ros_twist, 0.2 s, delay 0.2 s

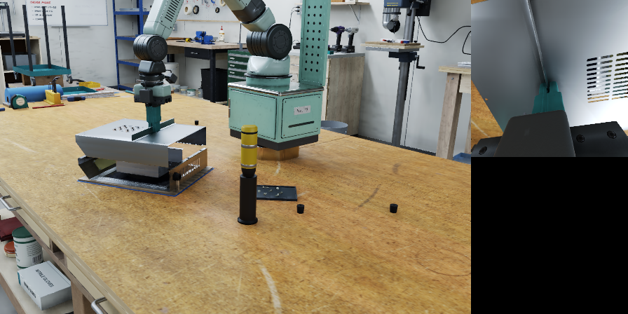R 444 -30 909, -1 0 -100, 50 -86 -1, 2. Camera 1094 1133 1217, -61 -74 -29, -78 63 1

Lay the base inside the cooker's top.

twist: {linear: {x: 0.001, y: -0.001, z: -0.014}, angular: {x: 0.01, y: 0.01, z: 0.00}}
gripper: {position: 0.000}
